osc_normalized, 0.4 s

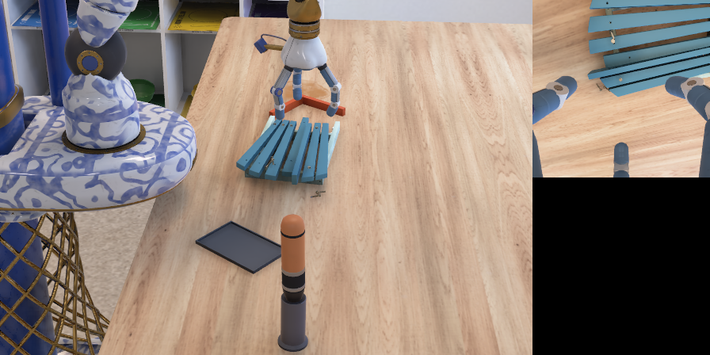R 438 121 173, 0 0 -100, 73 68 0, 100, tips 0 -58 147, 50 29 146, -50 29 146. Base. Camera 485 -1508 903, -6 87 -48, 100 7 0

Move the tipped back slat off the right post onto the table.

[0.024, 0.307, -0.125, 0.002, 0.012, 0.220, -0.41, 0.000, 0.000, 0.000, 0.000, 0.000, 0.000, 0.000, 0.000, 0.000, 0.000, 0.000, 0.000]
